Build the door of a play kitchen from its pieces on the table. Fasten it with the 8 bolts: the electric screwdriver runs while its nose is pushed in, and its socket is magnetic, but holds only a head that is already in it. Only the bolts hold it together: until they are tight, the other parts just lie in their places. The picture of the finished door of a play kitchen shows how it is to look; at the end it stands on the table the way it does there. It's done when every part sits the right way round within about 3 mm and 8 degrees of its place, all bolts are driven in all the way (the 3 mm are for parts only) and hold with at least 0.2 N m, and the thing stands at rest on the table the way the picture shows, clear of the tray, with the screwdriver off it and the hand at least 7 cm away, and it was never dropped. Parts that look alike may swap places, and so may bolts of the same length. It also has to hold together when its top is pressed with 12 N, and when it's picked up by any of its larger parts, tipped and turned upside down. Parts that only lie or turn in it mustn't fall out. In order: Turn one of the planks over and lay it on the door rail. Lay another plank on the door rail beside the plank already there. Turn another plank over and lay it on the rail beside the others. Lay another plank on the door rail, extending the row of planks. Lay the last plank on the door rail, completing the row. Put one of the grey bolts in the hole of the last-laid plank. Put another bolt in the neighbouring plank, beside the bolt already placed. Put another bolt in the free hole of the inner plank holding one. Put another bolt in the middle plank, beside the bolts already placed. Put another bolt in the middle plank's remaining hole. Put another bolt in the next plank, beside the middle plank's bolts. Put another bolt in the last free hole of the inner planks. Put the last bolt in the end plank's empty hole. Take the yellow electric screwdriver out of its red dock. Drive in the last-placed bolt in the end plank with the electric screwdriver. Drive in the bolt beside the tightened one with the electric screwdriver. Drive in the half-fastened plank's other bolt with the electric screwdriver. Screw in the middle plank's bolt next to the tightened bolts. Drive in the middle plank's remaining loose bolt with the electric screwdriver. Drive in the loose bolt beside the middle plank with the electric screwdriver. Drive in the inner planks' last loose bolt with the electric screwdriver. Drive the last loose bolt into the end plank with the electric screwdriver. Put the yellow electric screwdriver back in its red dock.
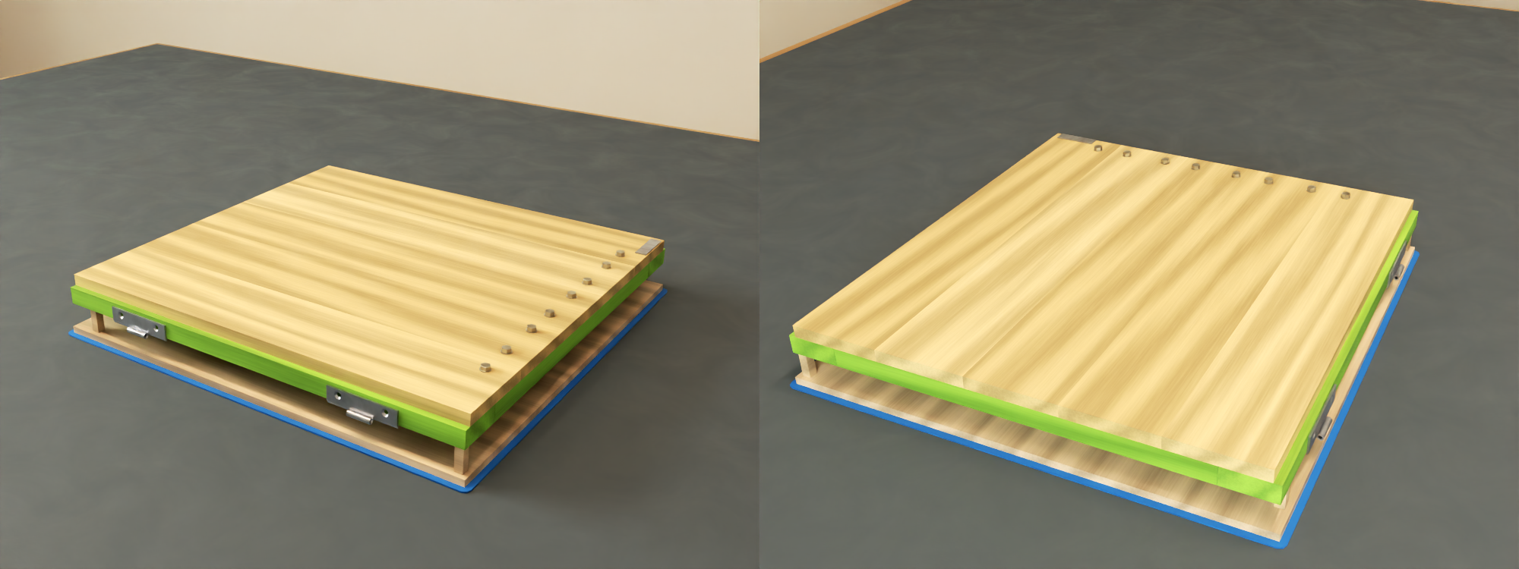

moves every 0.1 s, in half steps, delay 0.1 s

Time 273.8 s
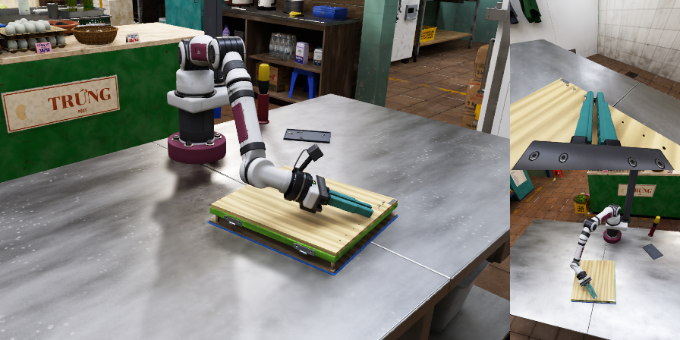C523 R563624486594533501498509400006

R500510500
R500500500500500500500
hold
hold
hold
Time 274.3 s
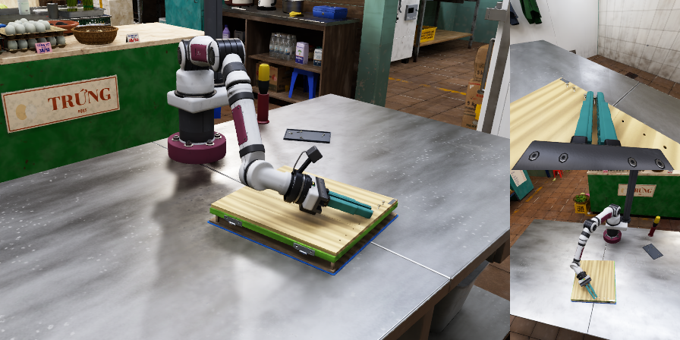C523 R563624486595533501498509400006

hold
R500500500500500500515
R500500500500500500507
hold
hold
hold
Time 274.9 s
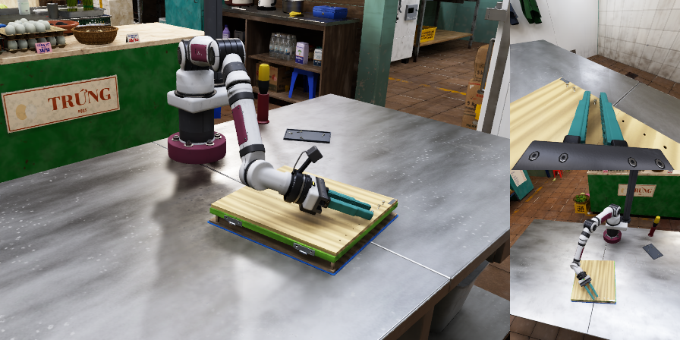C523 R563624486595533501498509400013

hold
hold
hold
hold
hold
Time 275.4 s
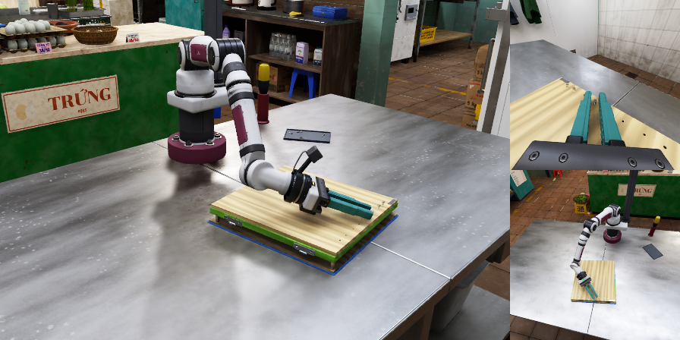C523 R563624486595533501498508400013

hold
hold
hold
hold
hold
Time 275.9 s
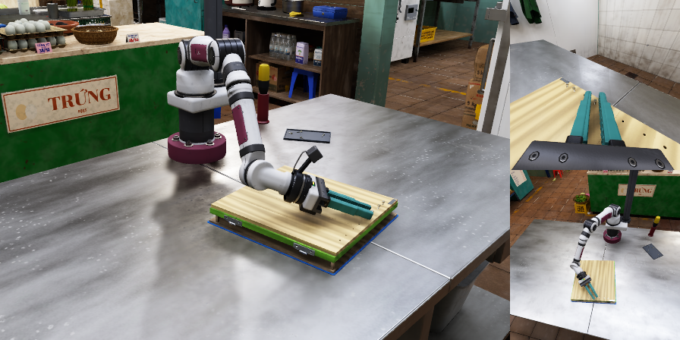C523 R563624486595533501498509400013

hold
hold
hold
hold
hold
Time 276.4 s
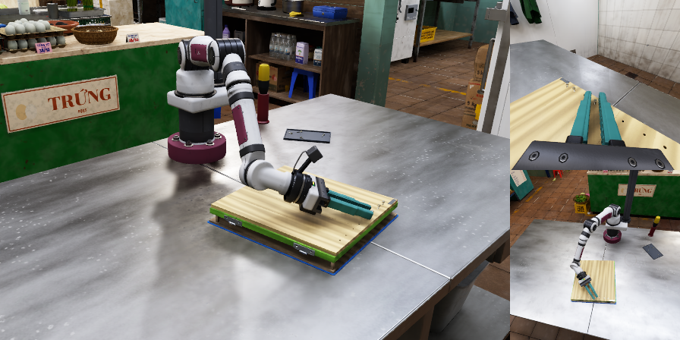C523 R563624486595533501498509400013

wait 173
R501496502
R500486511501498502500
R500474523500494506500
R498470552499488513500
R498474580498482518503
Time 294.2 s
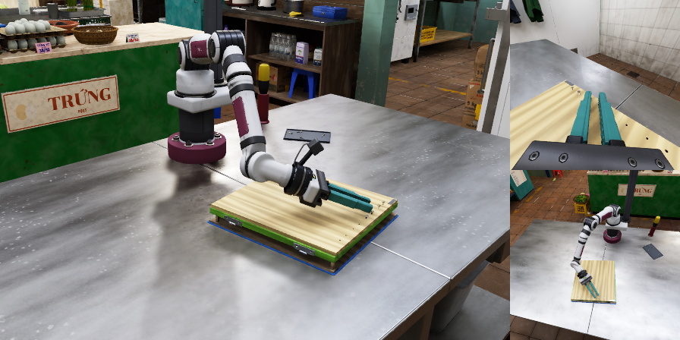C523 R563619491593537504501508400013

R501480600498478522500
R502484610496474525500
R500488615496472525496
R497492614496472525500
R496496615495474525500
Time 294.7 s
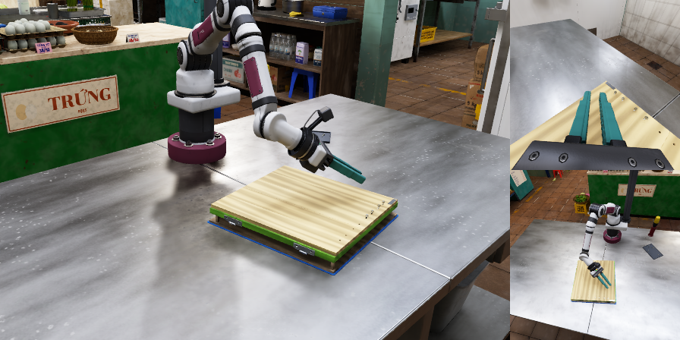C523 R562616518581556519519506402012

R494498617494472524500
R496500617492472524500
R500500615492474524500
R500502615492474524500
R498504616491474522500
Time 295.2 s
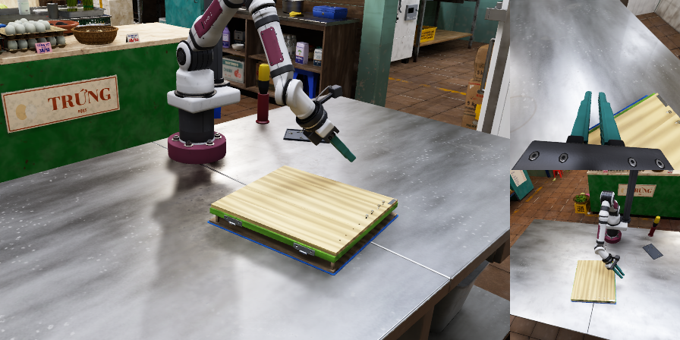C523 R562615548562573529538504408012

R496504617489474521500
R496504617487474522500
R498504616487474522500
R502504614487476522500
R502508614486476520500
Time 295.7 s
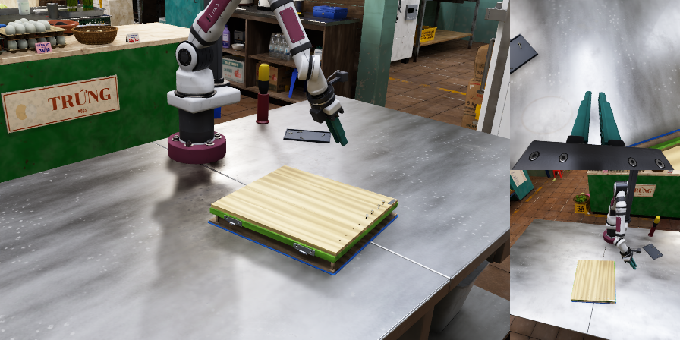C523 R561617577540587530557502418012

R499510613485476518500
R497512612485476518500
R496512610485476516500
R497512608485478516500
R499514607484478514500
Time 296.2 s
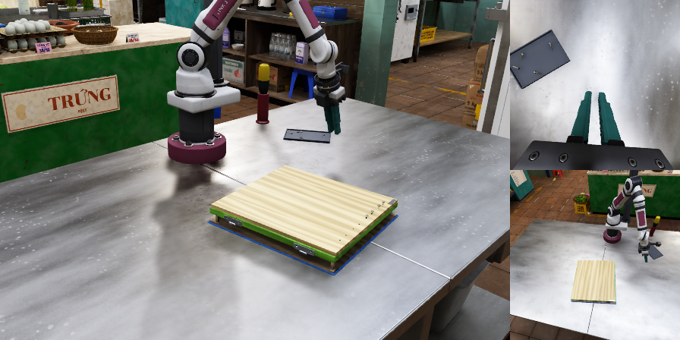C523 R561620606520595522572501430012

R500518609482478515500
R500520609482478515500
R499524607481478513500
R500528603483478511500
R497538591485482510500
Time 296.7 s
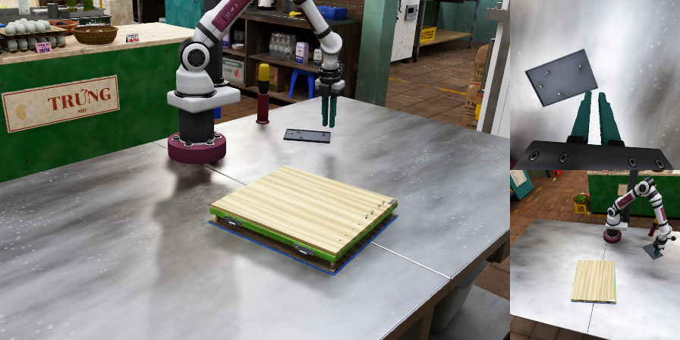C523 R561625633505600507584500446012

R497544572488486507500
R496544546493490505500
R498536524
R499520509
R501508502
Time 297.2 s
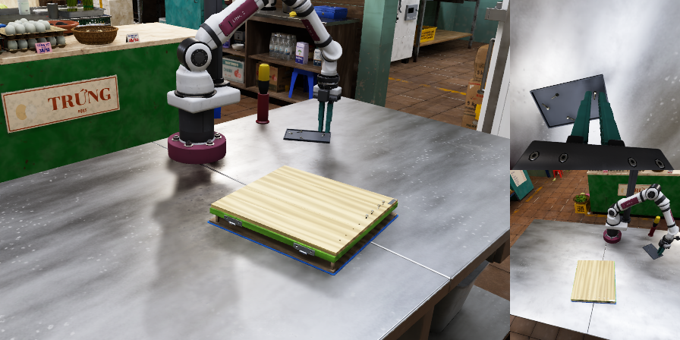C523 R560634644500600500588500452012

hold
hold
hold
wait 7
R498504501
R499506503499500498500
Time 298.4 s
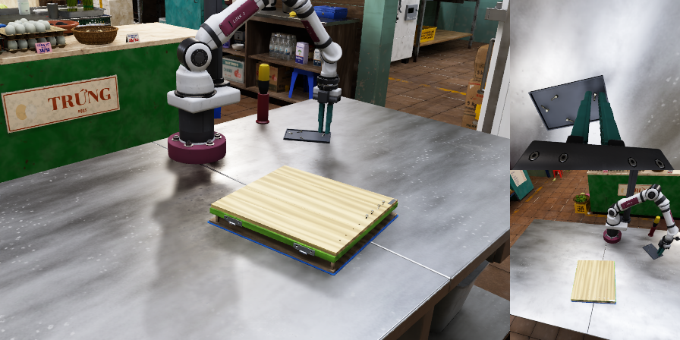C523 R560635644500600501588500452012

R499508503
R500510500
R500510500
R500508500
hold
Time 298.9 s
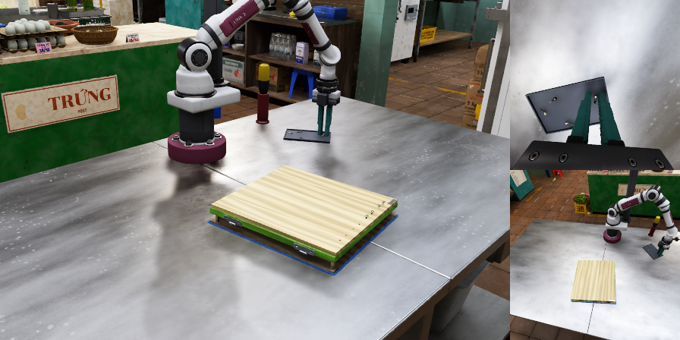C523 R560637644501600501588499452012

R500502500500500500488
hold
hold
hold
hold
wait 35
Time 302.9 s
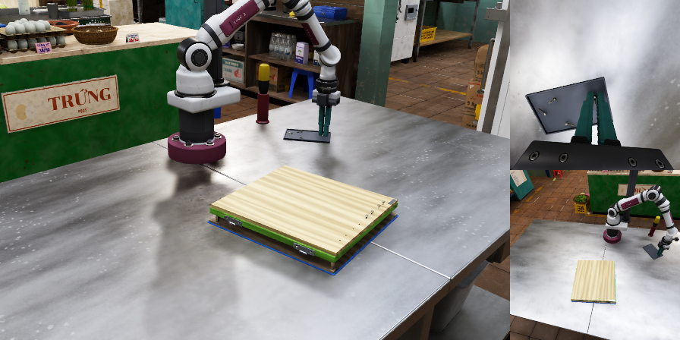C523 R560637644501600501588499452006

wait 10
R500488494
R500474483500504500500
R500462460500510500500
R499460434500514500500
R500464415500518500500
R502470401501522502500
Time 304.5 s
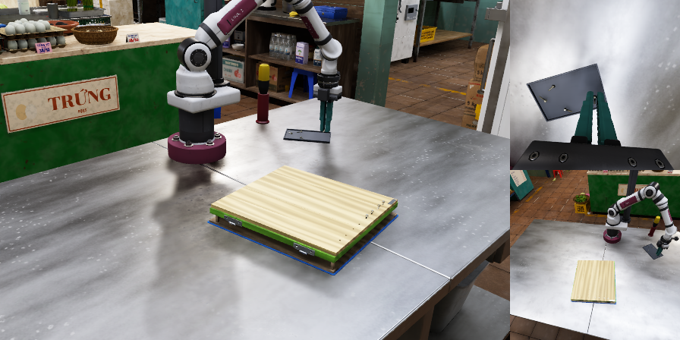C523 R560629634502600502584499445006

R501474393501524502500
R499476389502524499500
R499480389501524497500
R502484390503524497500
R501484389502524495500
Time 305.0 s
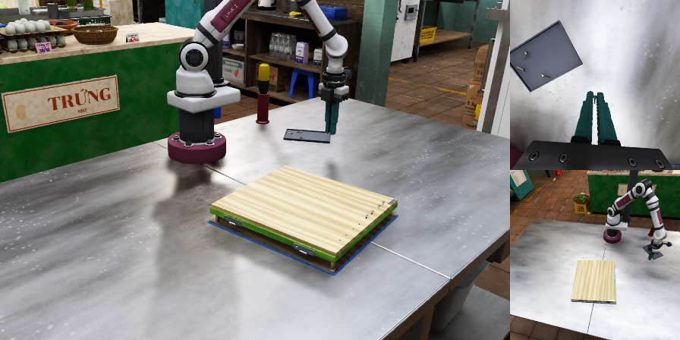C523 R560623606504600505570501429006

R501484387504524494500
R503484386504526492500
R503486388505526492500
R501488387507524489500
R499492387508524486500
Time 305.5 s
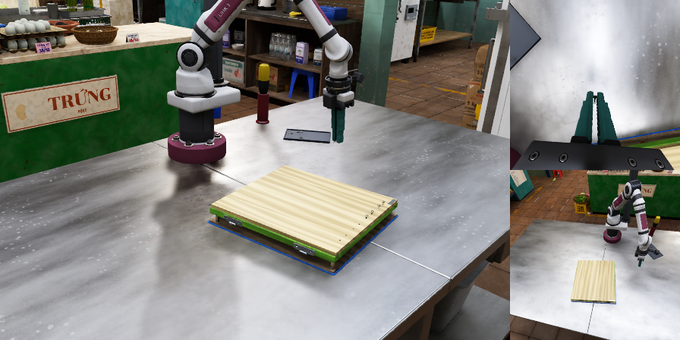C523 R561619578512599510553502415006

R501492387507524485500
R501490389506526483500
R499488389507526478500
R499490389506526476500
R499494389507524474500
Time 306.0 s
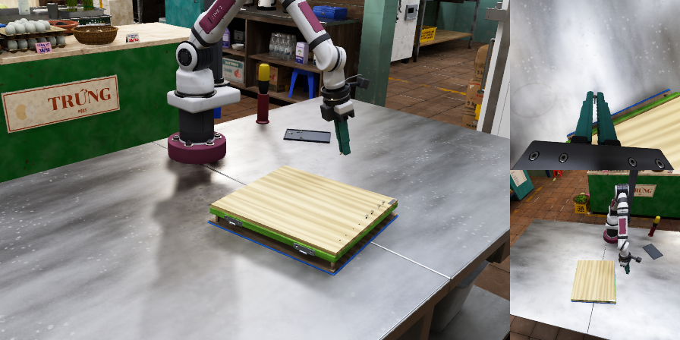C523 R561616549530594514534503406006

R497496388507524472500
R498498390506526470500
R498496396505524468500
R497496401503524467500
R498494403503524467500
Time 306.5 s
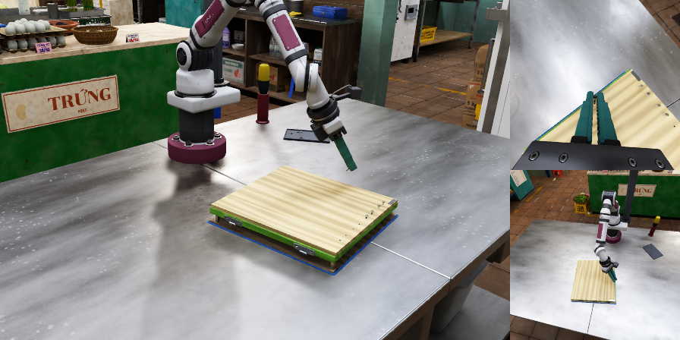C523 R560615522555583511514504401006

R498498407502522465500
R499500411500520466500
R498502415498522465500
R497504418498522465500
R496508420497520463500
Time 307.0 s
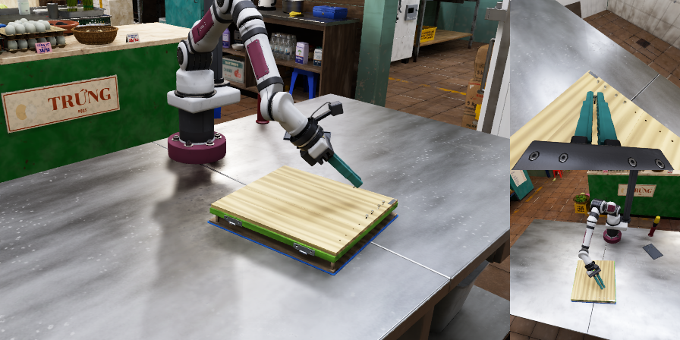C523 R559615499578562500497504400006

R497510422497518463500
R497516429496518465500
R496520437495518470500
R496524455496514478500
R497528474497508486500
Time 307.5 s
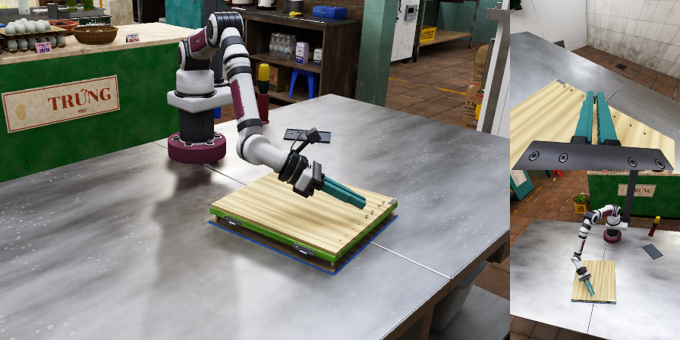C523 R559619482592537487484505401006

R500520487
hold
R500502500
hold
hold
hold
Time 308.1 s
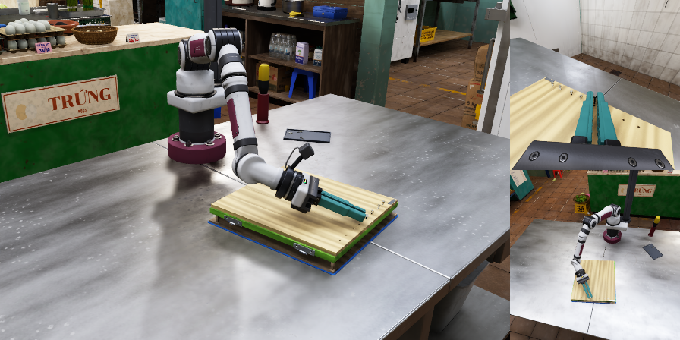C523 R558622479593534484482504402006

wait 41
R500502500
R501504502
R499506503
R498506501
R500506500
R500506500
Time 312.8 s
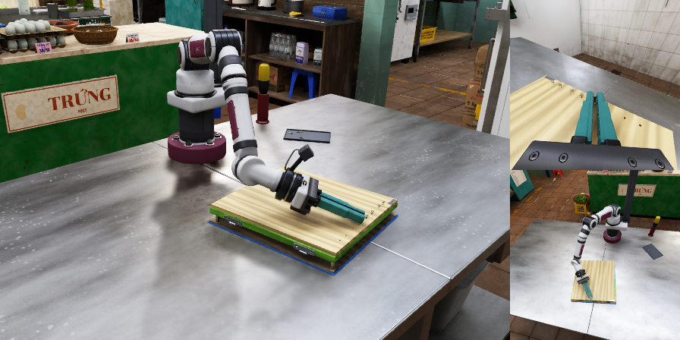C523 R558624480593534484482504402006

R500508500
R500510500
R500508500
R500500500500500500500
hold
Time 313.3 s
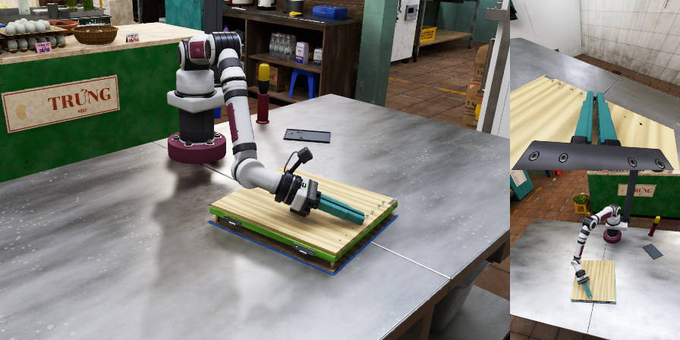C523 R558624479593533484482504402006

hold
hold
hold
R500500500500500500514
R500500500500500500507
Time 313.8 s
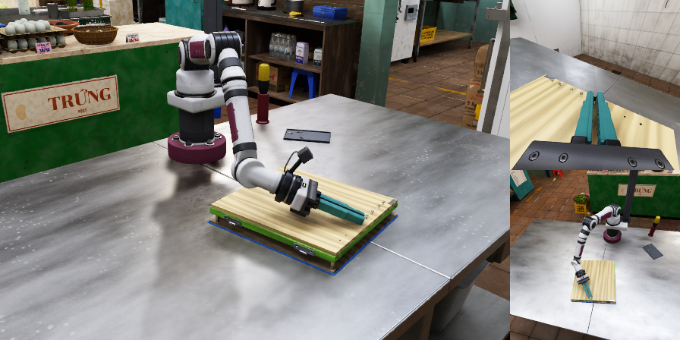C523 R558624479593533484482504402006

hold
hold
hold
hold
hold
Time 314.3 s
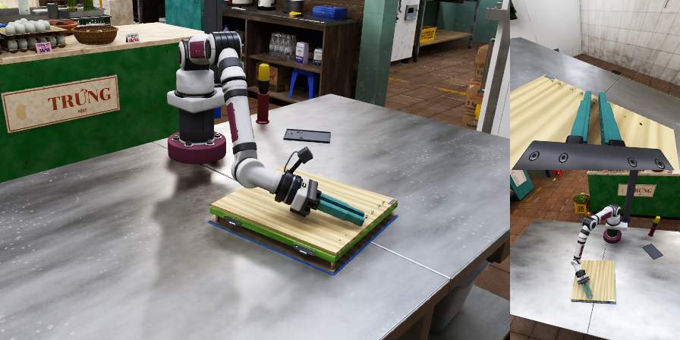C523 R558624479593533484482504402013

hold
hold
hold
hold
hold
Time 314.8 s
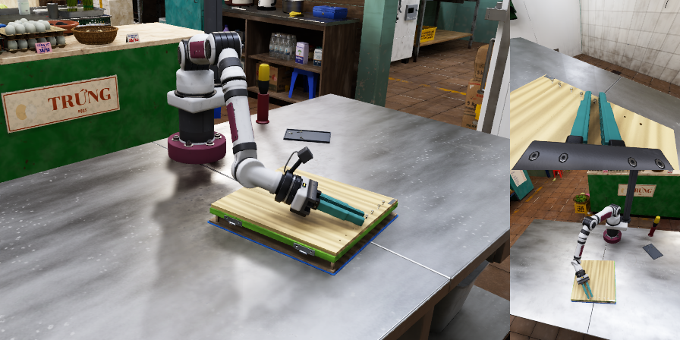C523 R558624479593533484482504402013

hold
hold
hold
hold
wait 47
R499490503501498502500
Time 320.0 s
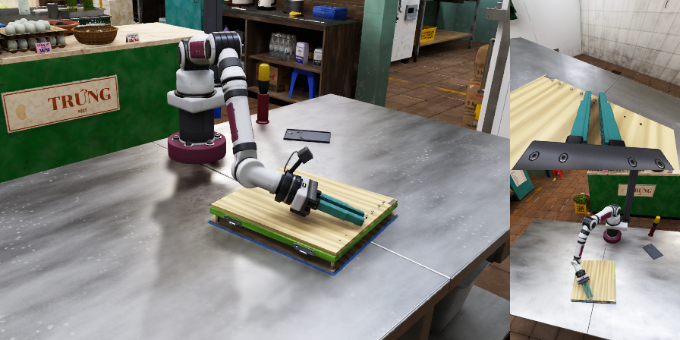C523 R558624479593533484482504402013

R498476507501496502500
R496464529500488506500
R496460559500476513503
R495462583501464519500
R491470597499458522500
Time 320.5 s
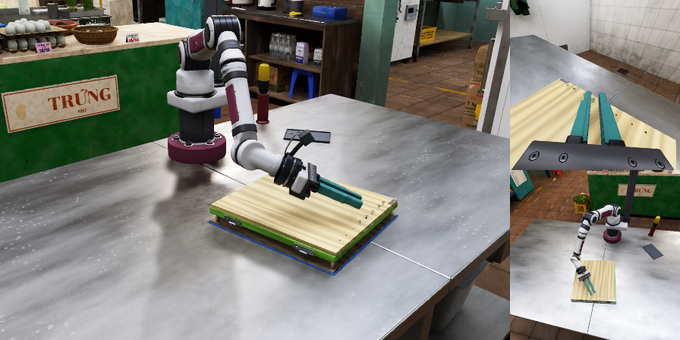C523 R557616490591541498496503400016

R490480604498454524496
R491490608498452524500
R489496609496450523500
R487498607494452524500
R485498608491452522500
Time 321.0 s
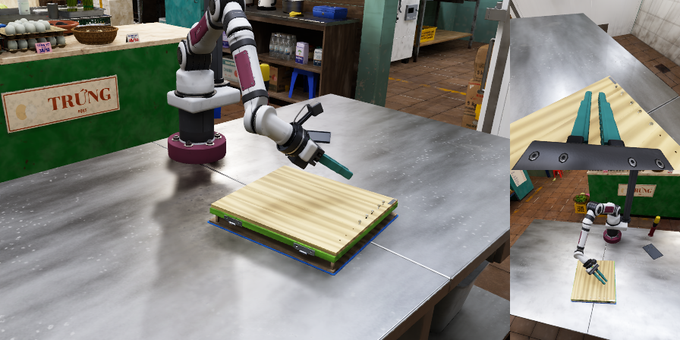C523 R554613517575559529534502406012

R487500609489452523500
R487500609489452521500
R487500609486452520500
R485502610485452518500
R487506609485452518500
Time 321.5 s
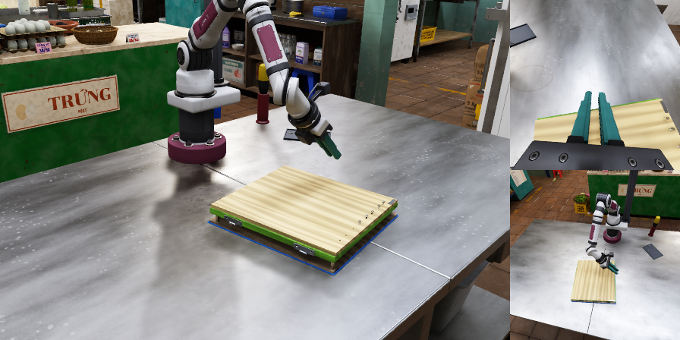C523 R551613545548575545568501427012

R489508609483452517500
R490508610482452515500
R490508610481454513500
R487508609481454511500
R487510607479454508500
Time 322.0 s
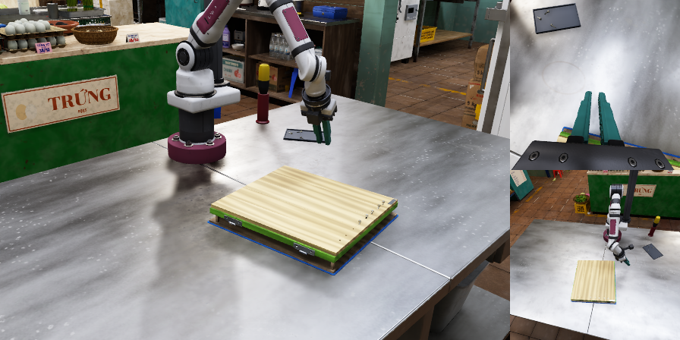C523 R548615573519588544592501460012

R488512607479454506500
R490514606479456506500
R490514604480458503500
R489514602479458501500
R488514600480458499500
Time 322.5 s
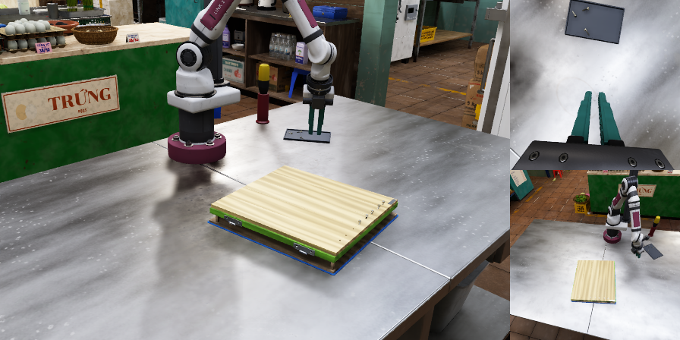C523 R545619599501596528600500497012

R488518600480458499500
R488522600480458497500
R488528600481458494500
R488532600483458494500
R488536590485464493500
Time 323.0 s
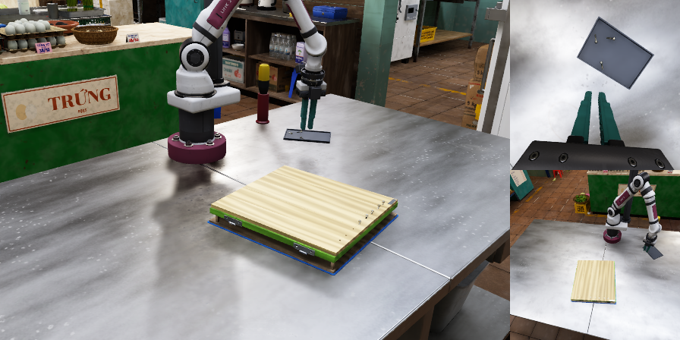C523 R542625625497600508594500534012

R490542576488470492500
R493542551493478494500
R497536527
R500524511500496500500
R500510504502498499500
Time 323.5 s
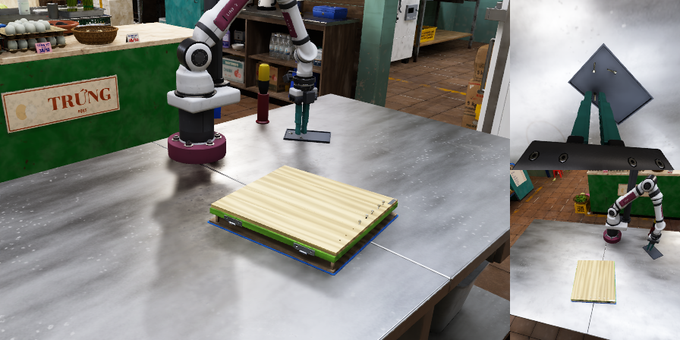C523 R541634636500600500588500548012

hold
hold
hold
hold
hold
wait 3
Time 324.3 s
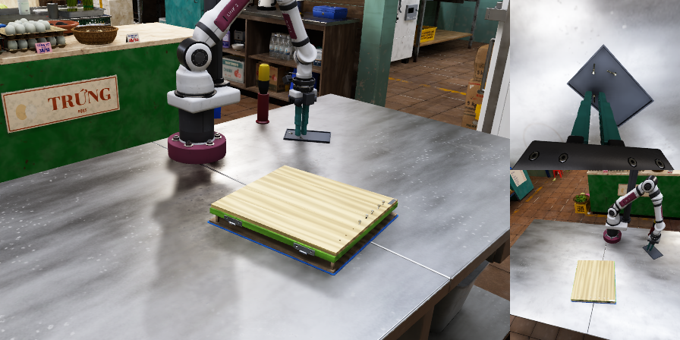C523 R541634637500600501587499549012

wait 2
R500502500500502500500
R500506500
R502506499500504500500
R502506499
R502506499500502500500
R500506500500502500500
